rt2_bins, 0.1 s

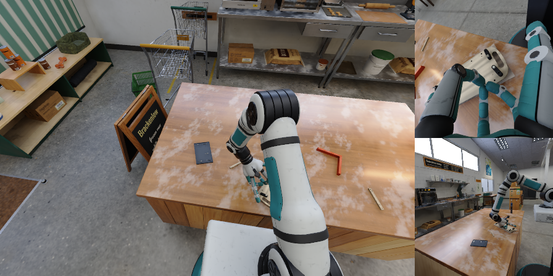R 426 -22 69, -39 -66 -64, 34 55 -76, 6, tips 0 -10 132, 103 -33 137, 7 9 132, -7 8 132, -103 -33 136. Base. Camera 17 199 900, 61 9 -78, 15 -99 0

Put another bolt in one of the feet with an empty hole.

0 128 127 128 128 128 128 250 128 128 128 128 128 128 128 128 128 128 128 128 128 128 129 128 128 128
